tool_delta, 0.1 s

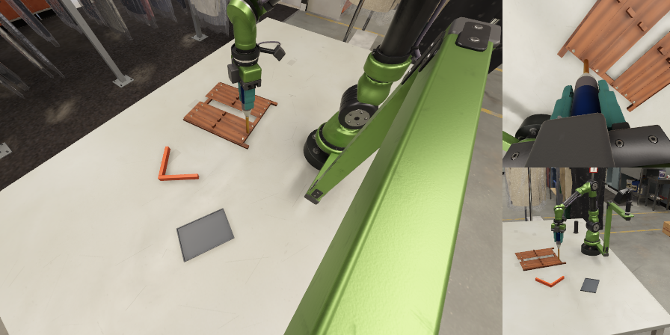R -15 365 438, -1 100 -2, -40 1 92, 34. Camera 528, 0 88 48, 100 0 0

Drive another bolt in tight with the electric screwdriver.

R506497499497493500467
